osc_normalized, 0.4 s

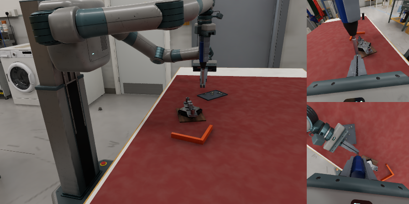R 587 202 243, -1 0 -100, 52 -85 -1, 34. L 584 215 101, 0 -86 -51, -100 0 0, 3. Base. Camera 672 -957 488, -28 88 -38, 96 27 -6

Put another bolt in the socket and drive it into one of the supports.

[-0.003, -0.006, 0.003, -0.006, -0.008, -0.966, 0.62, 0.000, 0.000, 0.000, 0.000, 0.000, 0.000, 1.00, 0.000, 0.000, 0.000]
